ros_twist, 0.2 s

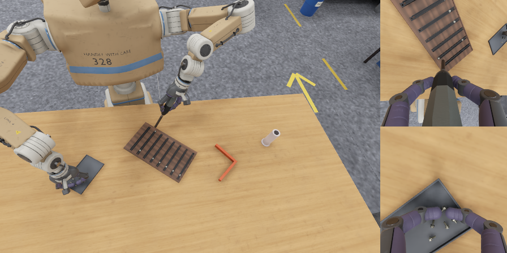R 490 -296 761, 12 0 -99, 8 -100 1, 5, tips 0 -11 130, 0 10 130. L 336 141 935, 6 -42 -91, 14 -89 42, 23, tips 0 19 145, 0 -21 146. Base. Camera 794 -9 1637, -42 27 -86, 35 93 12

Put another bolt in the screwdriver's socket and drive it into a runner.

right_twist: {linear: {x: 0.002, y: 0.003, z: 0.001}, angular: {x: 0.00, y: 0.00, z: 0.00}}
right_gripper: {position: 0.009}
right_thumb: {thumb_x: 0.000, thumb_y: -0.007, thumb_z: 0.008}
right_index: {index_x: 0.000, index_y: 0.008, index_z: 0.003}
left_twist: {linear: {x: 0.000, y: 0.000, z: 0.000}, angular: {x: 0.00, y: 0.00, z: 0.00}}
left_gripper: {position: 0.007}
left_thumb: {thumb_x: 0.000, thumb_y: 0.000, thumb_z: 0.000}
left_index: {index_x: 0.000, index_y: 0.000, index_z: 0.000}
cmd_vel: {linear: {x: 0.000, y: 0.000}, angular: {z: 0.00}}
